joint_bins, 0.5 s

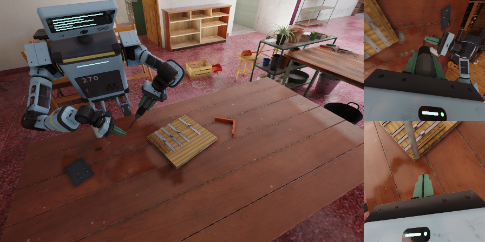R joints 79 21 -61 98 -115 65 -14, 519 47 105, 17 65 -74, 97 -24 2, 2. L joints 95 35 -42 81 101 -104 31, 553 185 266, -15 -59 -79, -20 -76 61, 34. Torso joints 403. Base. Camera 1260 88 766, -70 29 -66, 40 91 -3

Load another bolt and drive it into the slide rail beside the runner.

127 125 129 127 127 125 131 1 128 128 128 128 128 128 128 0 128 128 128 128
